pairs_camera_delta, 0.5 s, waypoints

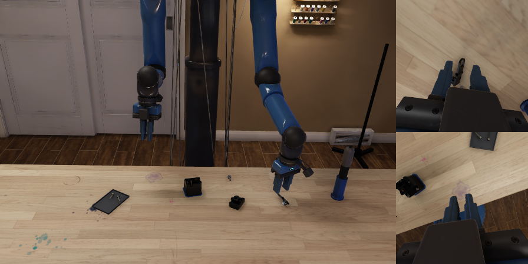R -189 18 1373, -6 96 29, -98 -11 15, 14. L 307 204 1372, -7 84 54, 89 -20 42, 33. Base. Camera 877, 3 -88 -48

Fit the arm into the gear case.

R: position x=+0 y=+0 z=+0 | L: position x=-1 y=+27 z=+17 rotation rx=+0.1 ry=+0.8 rz=+0.5 grip=-8 | base forward=+0 left=+0 turn_left=+0.0
